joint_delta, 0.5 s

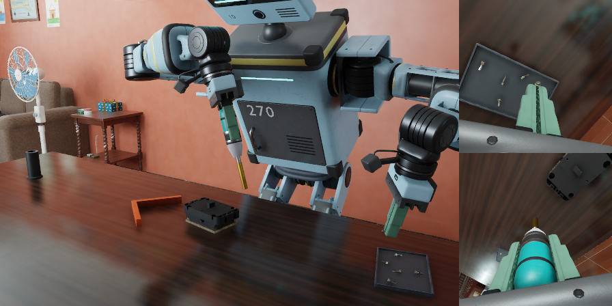R joints 126 7 -82 86 -85 79 125, 496 101 226, 6 33 -94, -69 -67 -28, 35. L joints 99 79 -76 102 -83 81 -41, 448 437 72, -3 -22 -98, -88 -46 13, 2. Torso joints 363. Base. Camera 1237 604 414, -80 -55 -25, -57 82 -1

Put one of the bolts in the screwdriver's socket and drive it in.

R502500502501501501501465 L483403518444685452321498 T499 B500500500
